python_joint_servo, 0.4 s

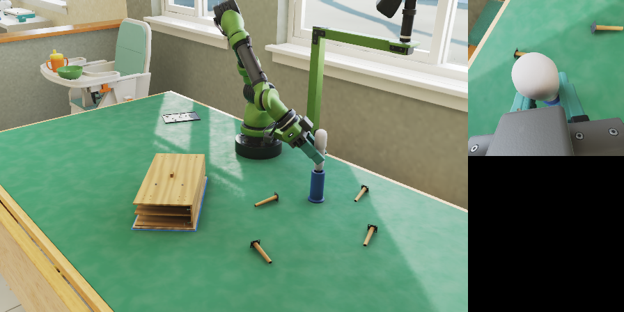R joints 8 25 66 128 32 36 -113, 116 368 142, -40 60 -70, 84 54 -2, 33. Camera 1105 1139 717, -59 -68 -42, -76 66 0
arm.servo_j([0.142, 0.442, 1.153, 2.235, 0.555, 0.628, -1.969])
arm.gripper.move(0.033)

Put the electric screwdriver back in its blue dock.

arm.servo_j([0.143, 0.451, 1.149, 2.238, 0.554, 0.621, -1.976])
arm.gripper.move(0.000)
